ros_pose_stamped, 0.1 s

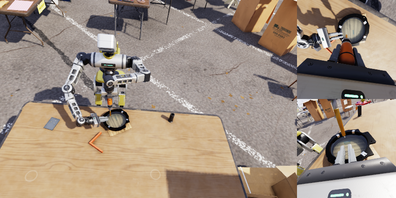R 475 8 96, -40 86 -30, 91 42 0, 10. L 459 40 295, 0 0 -100, -10 99 0, 37. Base. Camera 1431 153 1396, -67 12 -73, 5 99 12
right_pose: {position: {x: 0.4748, y: 0.0079, z: 0.0963}, orientation: {x: -0.434, y: -0.680, z: -0.317, w: 0.498}}
right_gripper: {position: 0.0102}
left_pose: {position: {x: 0.4587, y: 0.0402, z: 0.2955}, orientation: {x: 0.051, y: -0.999, z: -0.002, w: 0.000}}
left_gripper: {position: 0.0366}
base: {forward: 0.0000, left: 0.0000, turn_left: 0.000}

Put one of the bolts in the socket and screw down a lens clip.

right_pose: {position: {x: 0.4820, y: -0.0140, z: 0.1022}, orientation: {x: -0.434, y: -0.684, z: -0.314, w: 0.495}}
left_pose: {position: {x: 0.4555, y: 0.0259, z: 0.2845}, orientation: {x: 0.051, y: -0.999, z: -0.002, w: 0.000}}
left_gripper: {position: 0.0266}
base: {forward: 0.0000, left: -0.0001, turn_left: 0.000}
